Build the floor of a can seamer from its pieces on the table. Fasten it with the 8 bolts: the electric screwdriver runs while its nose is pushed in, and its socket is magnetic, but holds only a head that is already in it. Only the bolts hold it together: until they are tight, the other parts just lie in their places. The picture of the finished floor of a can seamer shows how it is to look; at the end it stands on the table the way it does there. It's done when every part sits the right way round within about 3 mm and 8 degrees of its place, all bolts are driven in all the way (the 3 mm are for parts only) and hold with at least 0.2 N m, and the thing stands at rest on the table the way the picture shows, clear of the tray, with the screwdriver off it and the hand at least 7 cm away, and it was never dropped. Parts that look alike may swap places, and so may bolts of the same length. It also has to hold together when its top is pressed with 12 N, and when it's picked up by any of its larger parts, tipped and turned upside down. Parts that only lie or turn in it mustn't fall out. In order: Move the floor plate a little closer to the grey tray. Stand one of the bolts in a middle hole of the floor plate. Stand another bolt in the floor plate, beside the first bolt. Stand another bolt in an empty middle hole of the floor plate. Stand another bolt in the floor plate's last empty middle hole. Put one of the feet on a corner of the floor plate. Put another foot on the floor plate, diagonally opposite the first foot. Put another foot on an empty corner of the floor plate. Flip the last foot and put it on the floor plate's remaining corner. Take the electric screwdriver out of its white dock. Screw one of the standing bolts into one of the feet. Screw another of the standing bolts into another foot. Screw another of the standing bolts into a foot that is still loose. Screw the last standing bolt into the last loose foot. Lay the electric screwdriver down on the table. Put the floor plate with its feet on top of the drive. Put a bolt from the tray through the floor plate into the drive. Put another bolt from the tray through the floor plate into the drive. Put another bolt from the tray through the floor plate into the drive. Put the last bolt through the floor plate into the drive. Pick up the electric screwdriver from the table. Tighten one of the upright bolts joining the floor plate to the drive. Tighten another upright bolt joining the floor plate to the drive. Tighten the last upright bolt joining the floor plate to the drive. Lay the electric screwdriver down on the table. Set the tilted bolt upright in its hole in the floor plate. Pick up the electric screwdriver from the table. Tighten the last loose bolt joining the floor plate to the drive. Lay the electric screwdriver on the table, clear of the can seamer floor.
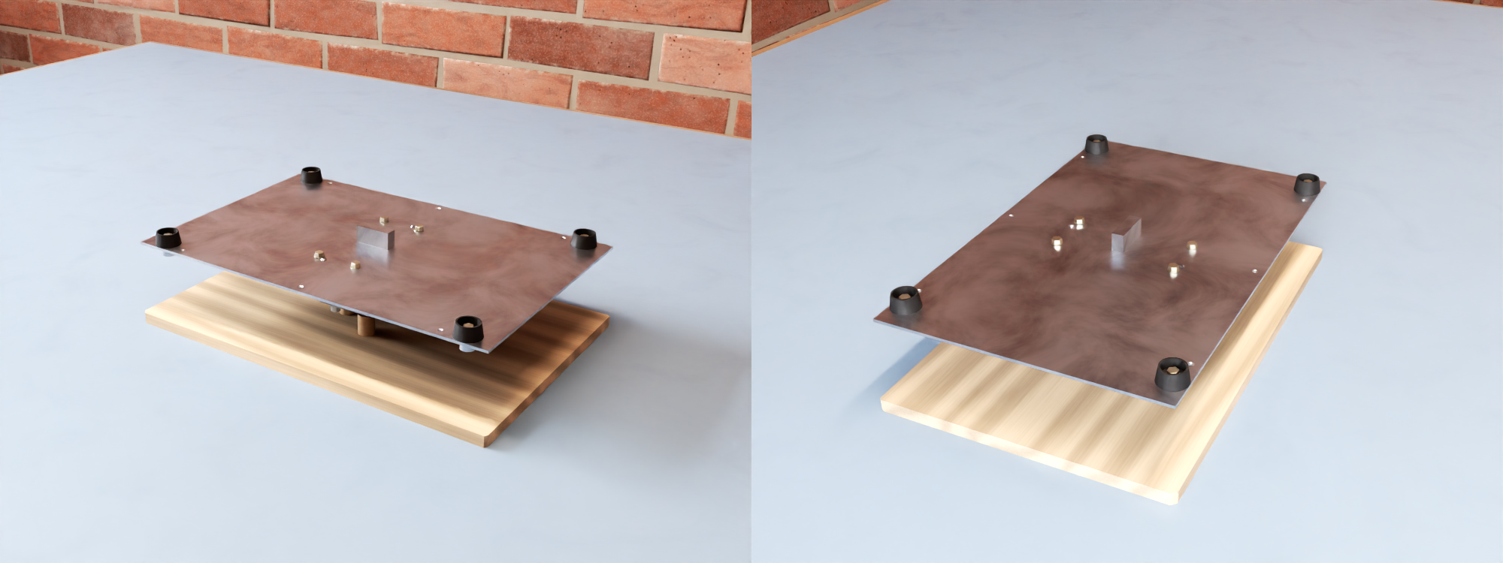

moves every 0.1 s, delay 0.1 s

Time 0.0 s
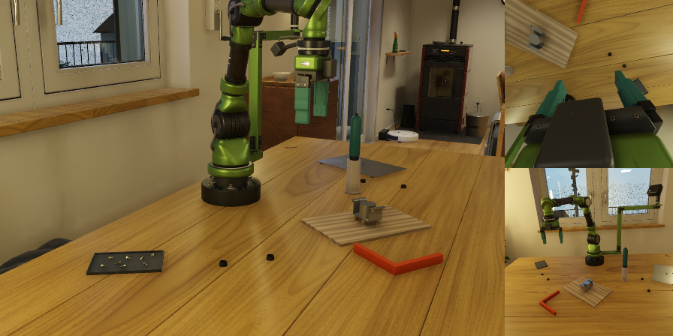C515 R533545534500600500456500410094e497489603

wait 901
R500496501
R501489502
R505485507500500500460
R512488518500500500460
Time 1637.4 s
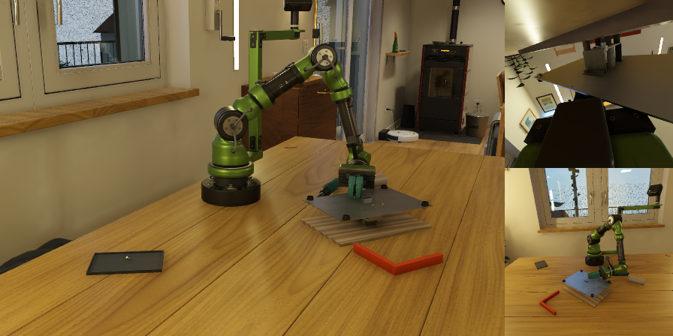C515 R566599575479513403598500479006e549519634

hold
R499502500
R500502500
hold
hold
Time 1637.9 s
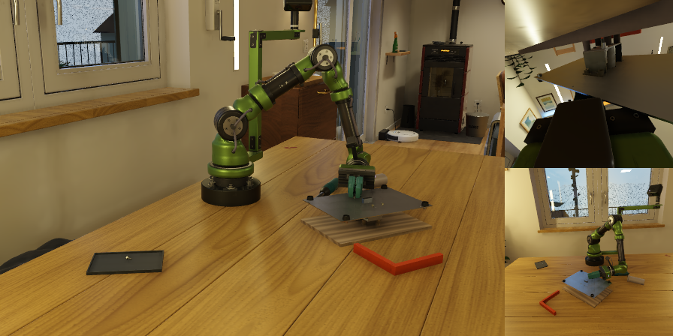C515 R566599575479512403598500479006e549519634

hold
R500501500
hold
hold
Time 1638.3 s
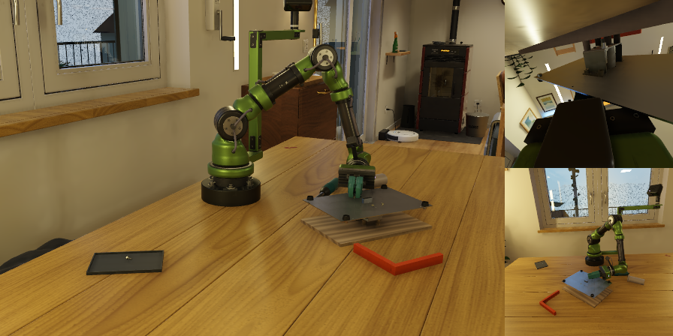C515 R566599575479512403598500479006e549519634

hold
hold
Re501499490
hold
hold
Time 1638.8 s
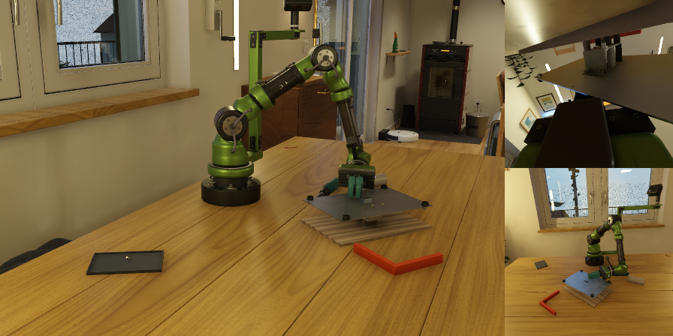C515 R566599575479512403598500479006e549519632

hold
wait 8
R500501500500500500515
R500501500500500500511
hold
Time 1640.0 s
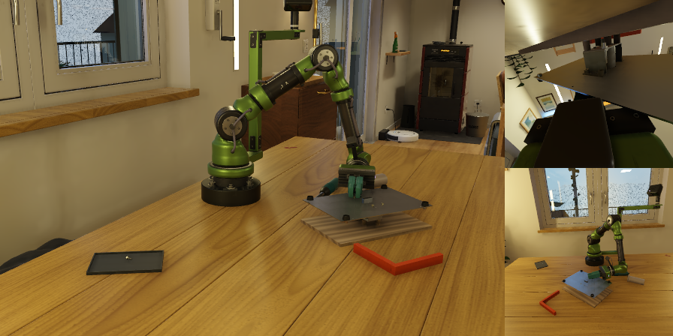C515 R566599575479512403598500479006e549519632

hold
hold
hold
hold
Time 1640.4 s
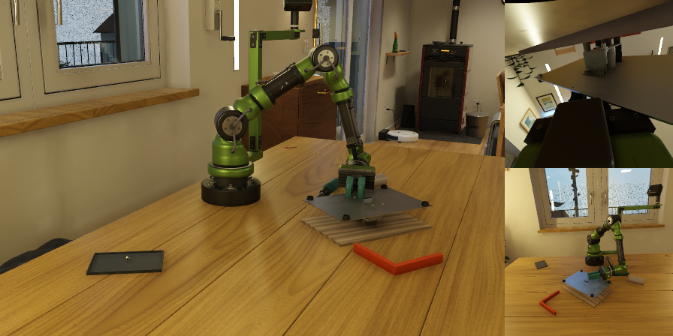C515 R566599575479512403598500479017e550519632

hold
hold
hold
hold
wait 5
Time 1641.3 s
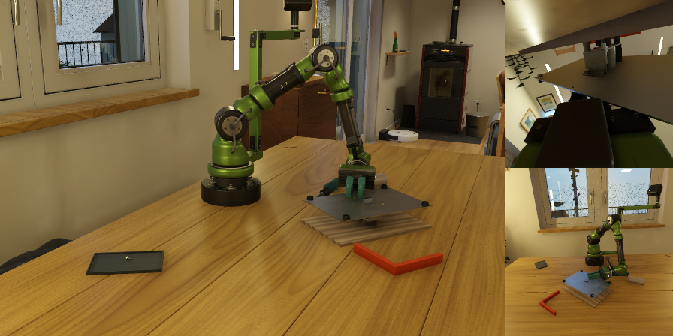C515 R566599575479512403598500479017e549519631

hold
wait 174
R500500500500500500511
R500495500
R500487500
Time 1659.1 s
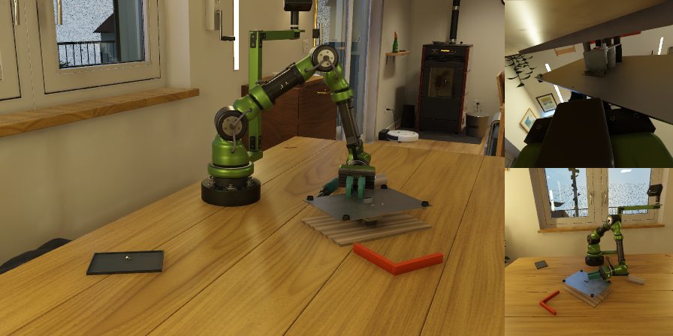C515 R566599575479512403598500479017e549519631

R502481496499499498500
R506479488497499495500
R509480479494498491500
R512482472491496487500
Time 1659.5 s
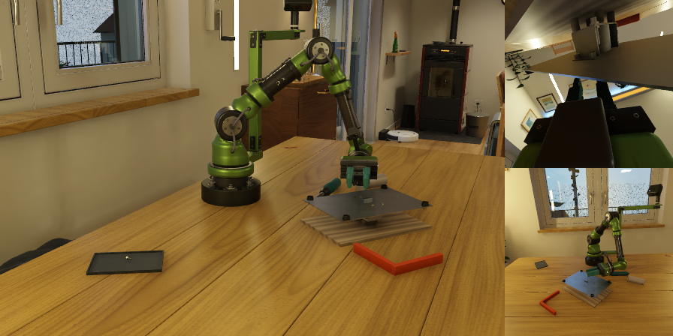C515 R568590571481511402598494480028e546514630

R513483468490495486500
R513483468490495485500
R513483468491494485500
R513483468491493486500
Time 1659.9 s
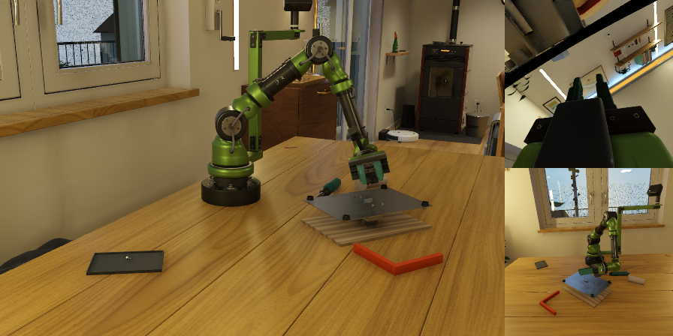C515 R573583557489499401595470490028e546514627

R512483468491492486500
R512482469491492486500
R510482469491491486500
R508482469492490486500
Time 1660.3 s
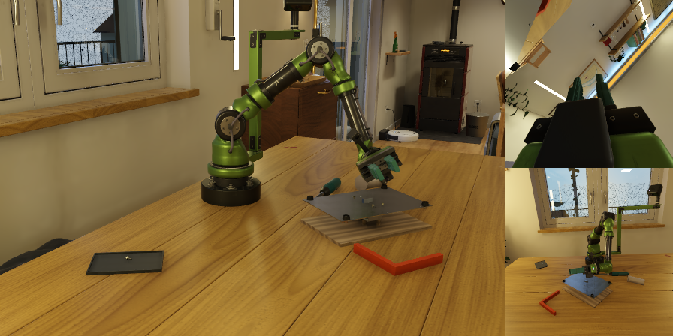C515 R579575543499487401586450506028e547515622

R507482469493490487500
R506481469493489488500
R505481469493488488500
R504481470494487488500
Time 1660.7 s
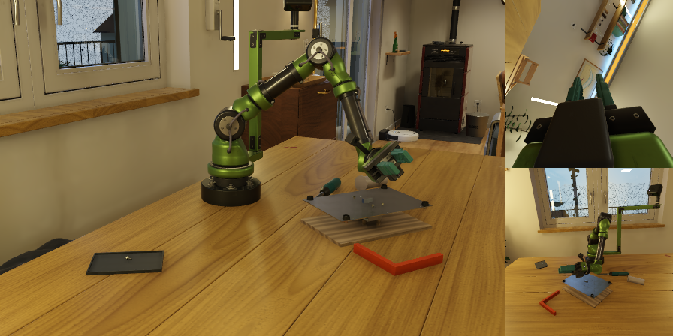C515 R582566529511475404572435525028e547516617

R503482470495487489500
R503483469495486489500
R502484470496485490500e496501477
R501486472498484491500
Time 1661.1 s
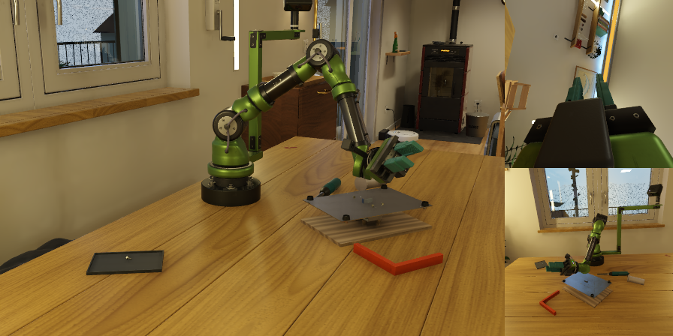C515 R583559515525464410553427544028e547517609

R499488473500483492500
R497491473501483494500
R495494474502483495500
R493497475504482496500
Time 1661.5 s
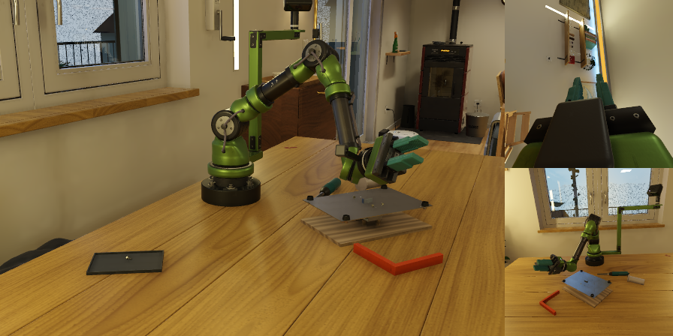C515 R583554503542460419532422555028e544517599

R490500476507483497500
R488503478509484498500
R486506481510485500500
R483510482512486501500
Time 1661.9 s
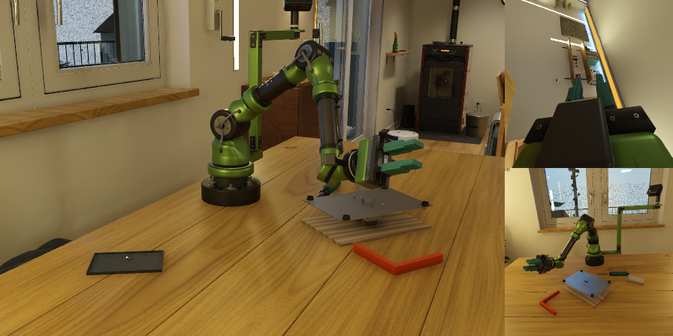C515 R578554493560466428514415552028e539517589

R480513482514487502500
R478515483515489503500
R476517485515491503500
R474520487516492504500
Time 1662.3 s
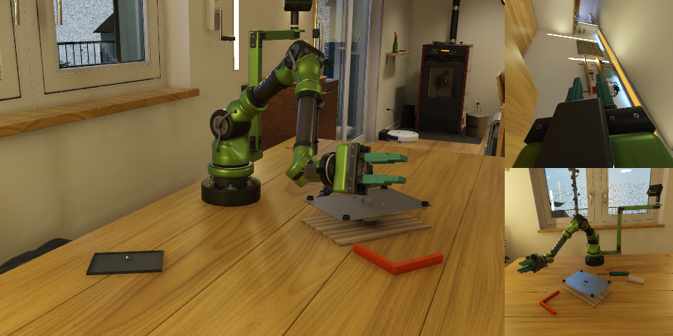C515 R569560485574483435509407535028e532517580

R472521488517494504500
R470521490518496504500
R469520492518497505500
R467520494517498505500
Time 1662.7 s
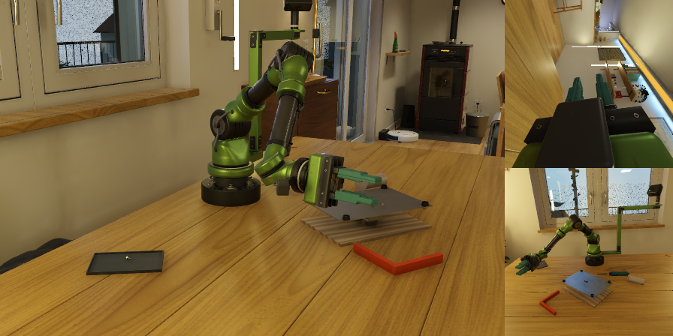C515 R556569480580504440512401510028e526518574

R466521495517500505500
R464521496518501505500
R463521497518502505500
R464521500517503506500
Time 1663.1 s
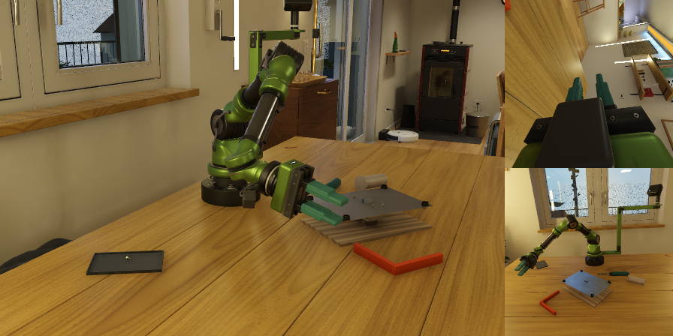C515 R541578478578526444520403483028e520518569

R463520502517504506500
R462518503517505505500e493503494
R462517504517506505500
R461518505517506506500
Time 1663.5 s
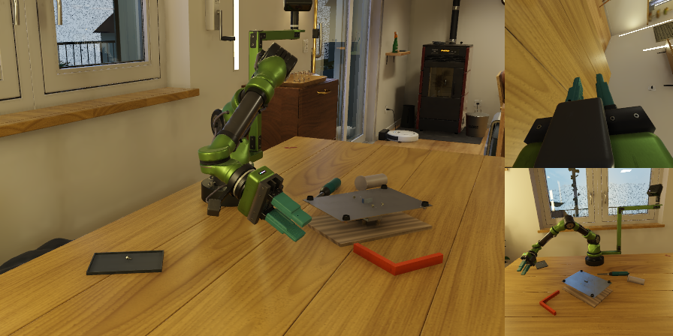C515 R524587479572546448525413458028e516519566

R460517506516507506500
R460516507515508505500
R461514508515509505500
R460513510515509506500e495505495
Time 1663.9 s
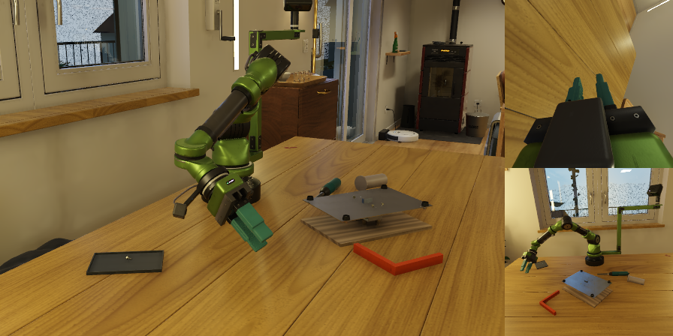C515 R506594481562564454525428435028e511520563

R461512511515509506500
R460511512515510506500
R460510513514510506500
R460509515513511506500
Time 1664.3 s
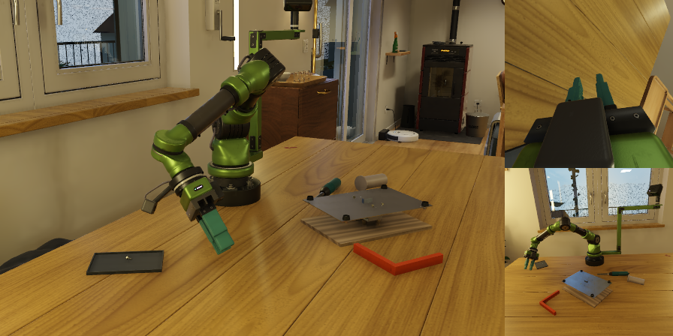C515 R488599486549578462520448417028e508522561

R461508516513511506500
R460508517513511506500e494507493
R461507517513512506500
R461504518512512507500
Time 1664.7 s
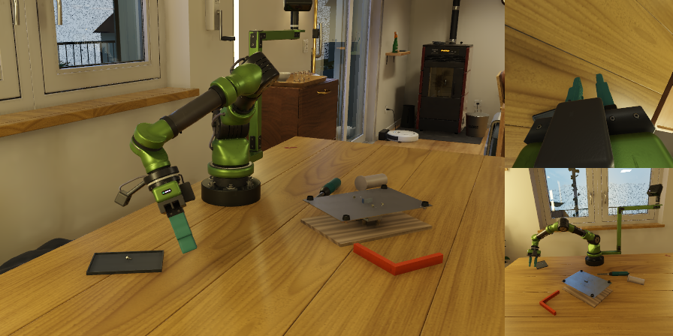C515 R471603494536589472508467406028e505524558

R462502520512512507500
R463502521512513507500
R464502522511513507500
R466502523511512507500
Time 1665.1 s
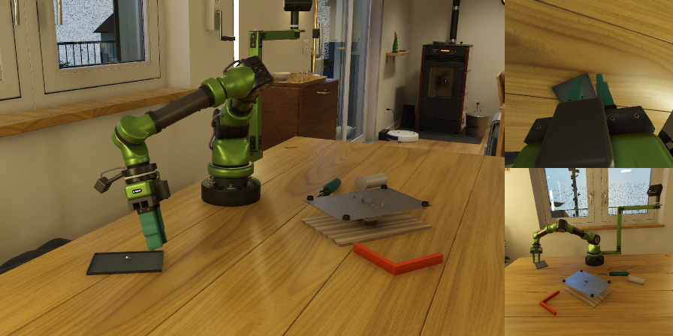C515 R454604503521596483492484402028e502525556

R468502522510512507500e496509494
R471500520509511506500
R477502517507509505500
R482504513505507504500
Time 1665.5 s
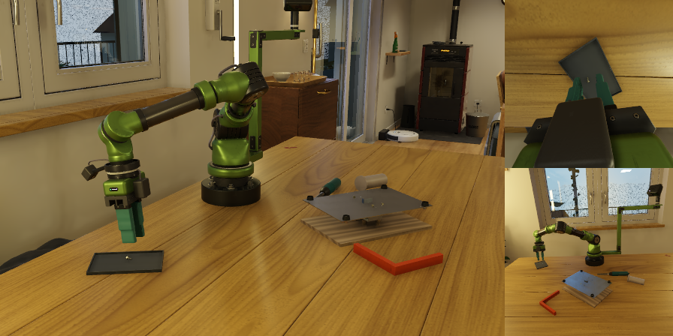C515 R440605512510599494476497403028e499528554

R488508508504504503500
R495511503
R499509500
R500505500
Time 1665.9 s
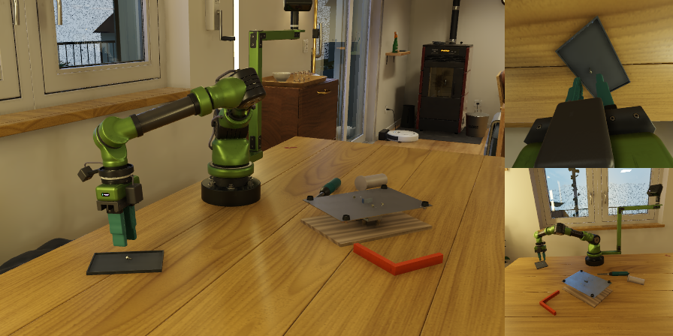C515 R436608515507600498471501404028e498531553

hold
hold
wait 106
R500500500500500500482
R500502500
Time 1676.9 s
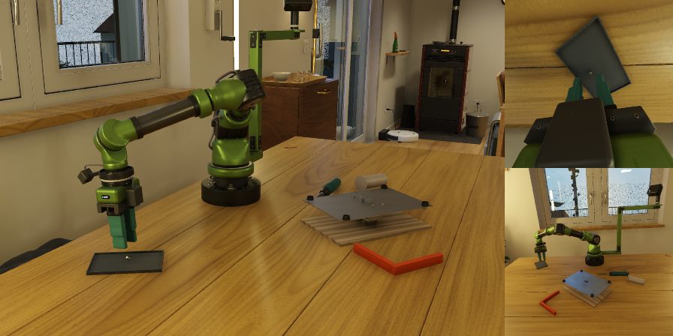C515 R436609515507600498471500404028e498532552

R498505500
R497508499
R497510499
R498510499
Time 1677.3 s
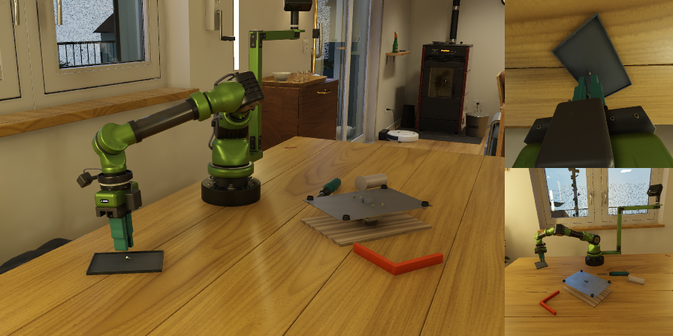C515 R435612514507600498471500404010e497533552

R498508499
R498507500499500500500
R499505500
R500504500
